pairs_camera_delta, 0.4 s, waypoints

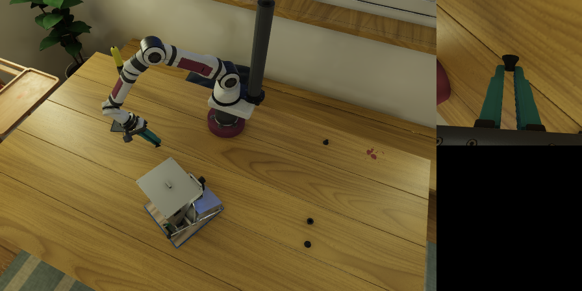R -261 -18 1228, 52 47 72, -86 29 43, 13. Camera 1054, -1 -56 -83

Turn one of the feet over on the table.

position x=-56 y=-1 z=-12 rotation rx=-24.9 ry=-9.6 rz=+9.5 grip=-13
